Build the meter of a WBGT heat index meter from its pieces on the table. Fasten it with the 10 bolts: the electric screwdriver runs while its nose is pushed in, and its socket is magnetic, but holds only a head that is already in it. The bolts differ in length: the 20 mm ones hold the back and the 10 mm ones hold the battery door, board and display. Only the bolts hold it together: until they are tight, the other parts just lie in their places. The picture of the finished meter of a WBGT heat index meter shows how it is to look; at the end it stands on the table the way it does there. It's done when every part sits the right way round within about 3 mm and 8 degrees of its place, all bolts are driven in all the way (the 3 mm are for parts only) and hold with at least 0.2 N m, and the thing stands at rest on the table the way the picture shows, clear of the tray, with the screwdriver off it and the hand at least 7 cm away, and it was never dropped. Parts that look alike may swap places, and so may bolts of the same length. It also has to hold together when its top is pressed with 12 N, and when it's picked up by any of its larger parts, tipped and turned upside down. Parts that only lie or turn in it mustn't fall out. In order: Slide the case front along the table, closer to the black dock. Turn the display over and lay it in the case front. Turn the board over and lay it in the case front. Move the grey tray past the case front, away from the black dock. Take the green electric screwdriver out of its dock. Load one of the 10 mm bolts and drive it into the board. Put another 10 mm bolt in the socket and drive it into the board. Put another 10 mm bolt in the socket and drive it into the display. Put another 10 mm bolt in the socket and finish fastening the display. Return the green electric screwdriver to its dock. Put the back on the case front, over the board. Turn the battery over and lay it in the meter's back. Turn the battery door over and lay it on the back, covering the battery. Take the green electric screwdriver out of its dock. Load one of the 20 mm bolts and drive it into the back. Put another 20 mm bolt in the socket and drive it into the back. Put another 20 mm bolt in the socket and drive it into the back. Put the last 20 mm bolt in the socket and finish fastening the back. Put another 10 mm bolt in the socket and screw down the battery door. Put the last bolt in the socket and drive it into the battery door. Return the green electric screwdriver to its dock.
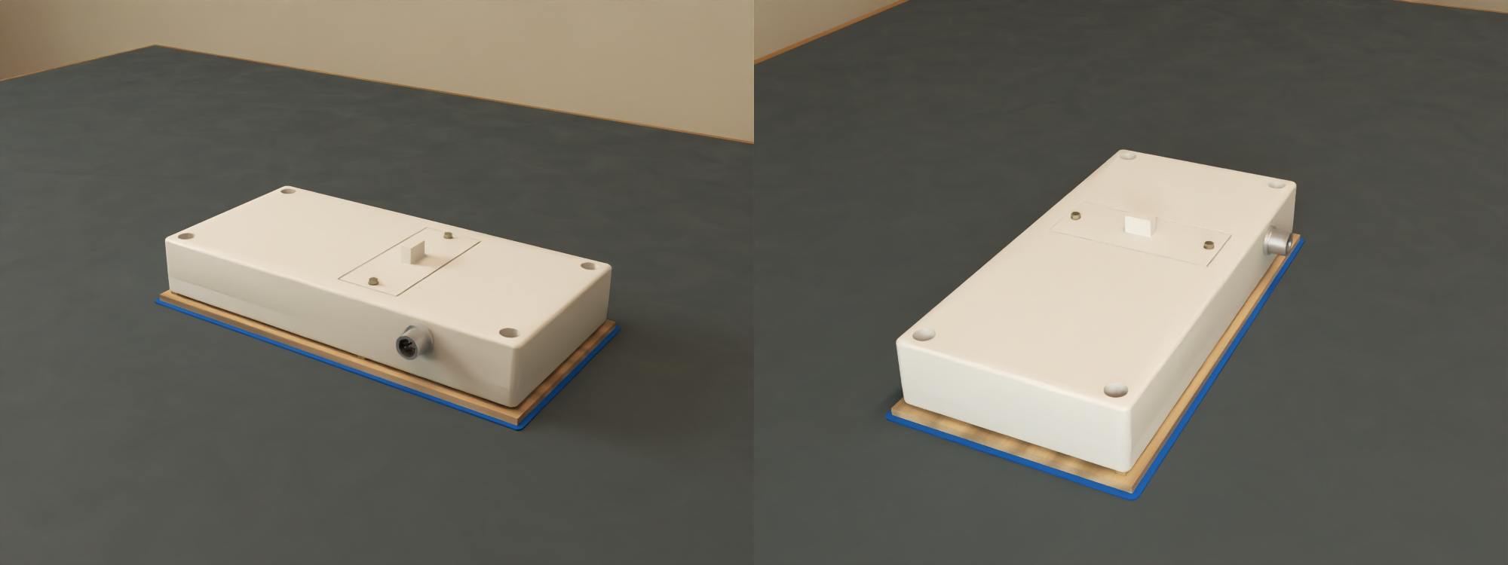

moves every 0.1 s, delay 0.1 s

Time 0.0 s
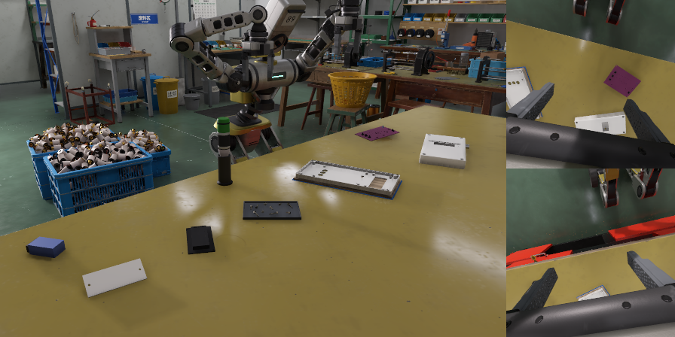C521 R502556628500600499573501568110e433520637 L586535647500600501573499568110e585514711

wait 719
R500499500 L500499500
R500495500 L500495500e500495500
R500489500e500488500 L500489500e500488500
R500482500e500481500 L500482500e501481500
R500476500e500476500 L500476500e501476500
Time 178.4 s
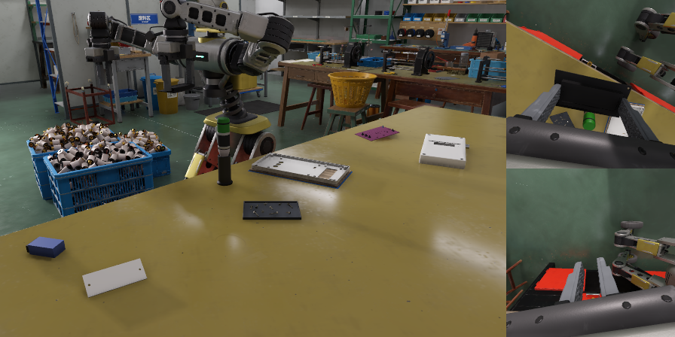C521 R365561631500600500553500585022e348515699 L446550553500600500552500585088e513513538

R499500500 L499500500 B465500501
R499500501500501500500 L498500500500501500500 B474500501
B483500501
hold
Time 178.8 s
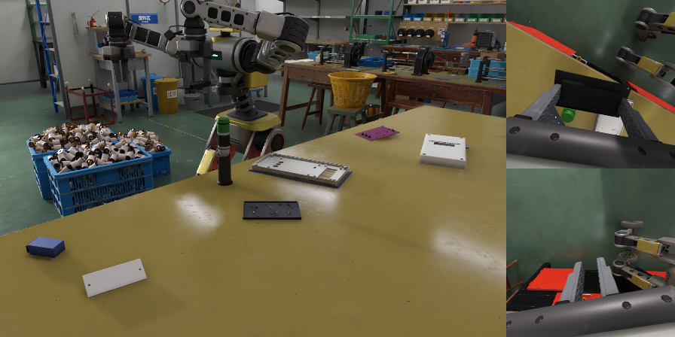C521 R375560642499600500554500584022e359515710 L456550563500600500552500585088e524513550

R499501499 B499500503
R499501497500499500500 L501501499 B501500508
R501500495500498500500 L505500499500498500500 B500500514
R503500492500498500500 L509499498500497500500 B499500520
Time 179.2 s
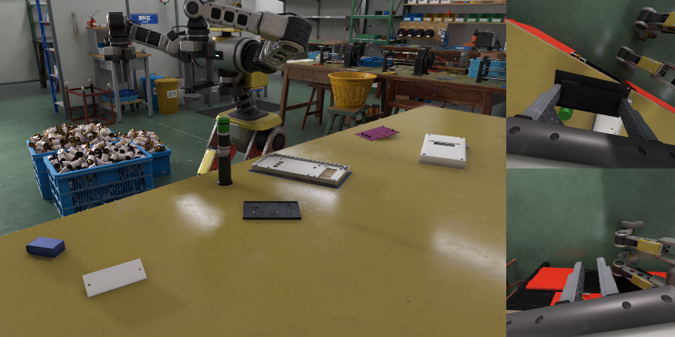C521 R375561639499600500552500586022e360515710 L459551563500600500551500586088e527513552

R503500490500498500500 L510500498500497500500 B499500527
R503500490500497500500 L510500498500498500500 B500500533
R504500490500497500500 L510500498500498500500 B500500538
R504500491500497500500 L509500499500497500500 B500500543
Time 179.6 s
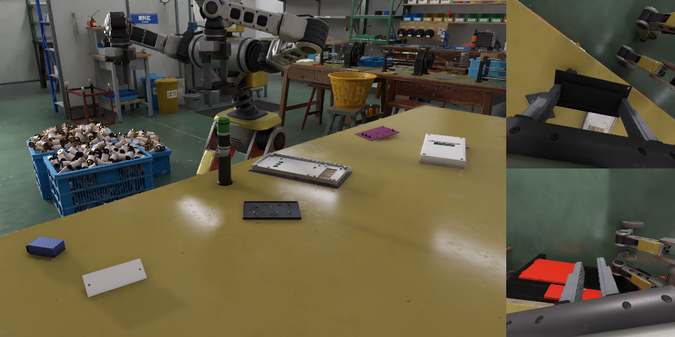C521 R380561627500600500540500591022e357514696 L472551561500600500539500592088e540514557

R504500492500498500500 L509500500500497500500 B500500548
R504500492500498500500 L509499500500498500500 B500500554
R505500492500498500500 L509499500500498500500 B500500558
R505500493500498500500 L509500501500498500500 B500500563
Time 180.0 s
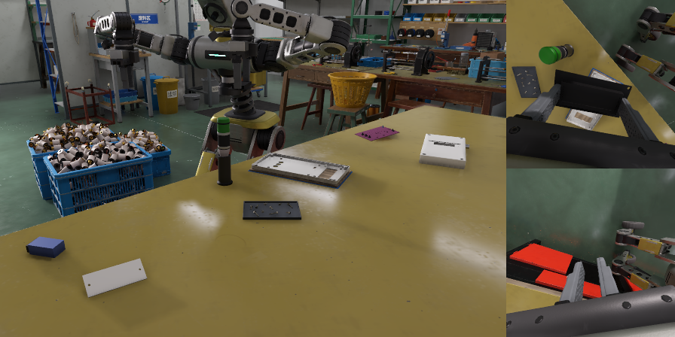C521 R390561609500600500522500597022e355514674 L493550562500600500521500598088e559516568

R504500494500498500500 L508500502500498500500 B500500567
R504500495500498500500 L507500502500498500500 B500500570
R505500495500498500500 L506500502500498500500 B500500573
R504500496499498500500 L506500502501498499500 B500500576
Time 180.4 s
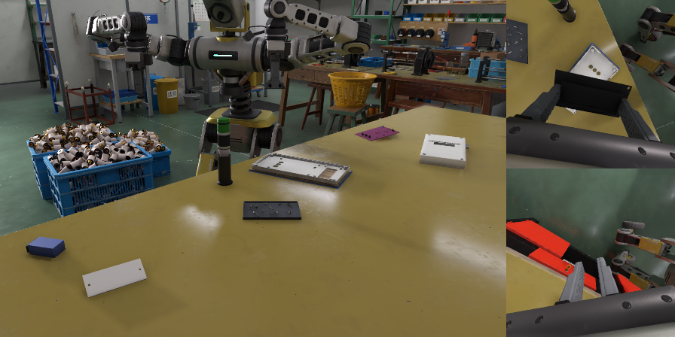C521 R406561589500600500499500600022e358513646 L518551568499600500497500600088e580517588

R504500497 L506500502 B500500579
R504500497500499500500 L504500502500499500500 B500500581
R504500497500499500500 L503500502 B500500583
R503500499500499500500 L503499502500499500500 B500500584
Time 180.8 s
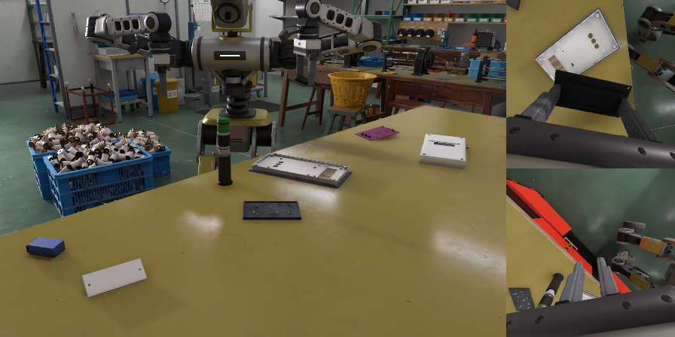C521 R430561573500600500473500596022e368513616 L542551582500600500471499596088e597518616

R502500500500499500500 L502499502500499500500 B500500585
R502500500 L501500501500499500500 B500500585
L501500501 B500500584
B500500584
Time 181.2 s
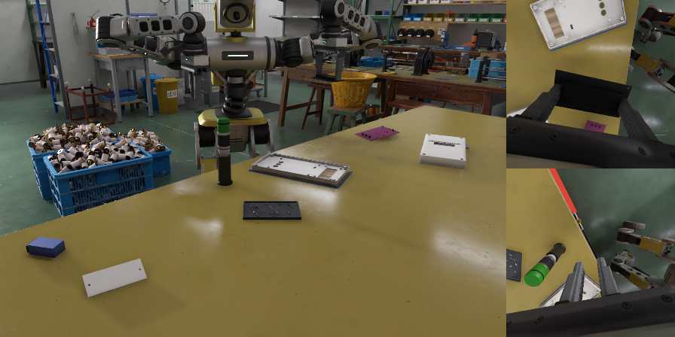C521 R457561563500600500448500585022e386512588 L563551602499600500446499584088e607519649

R499500500 L499500500 B500500583
L499500499 B500500581
R498500500 L499500498500501500500 B500500579
R497500500500501500500 L499499497 B500500577
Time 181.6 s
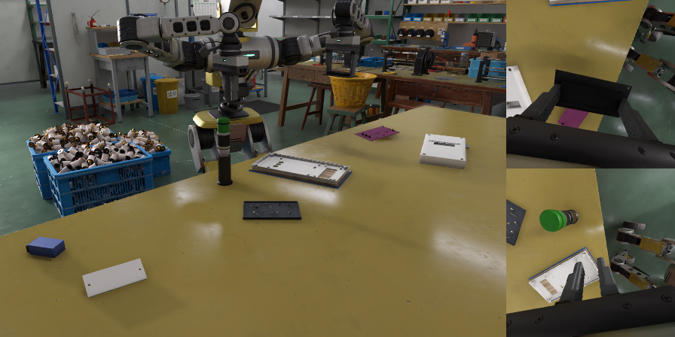C521 R484561561500600500428500570022e409512568 L577551625499600500427499569088e607519682

R496500500 L498499497500501500500 B500500574
R495500499500501500500 L498500496 B500500571
R495500499500501500500 L499500495500501500500 B500500568
R495500499500502500500 L499500495500502500500 B500500564
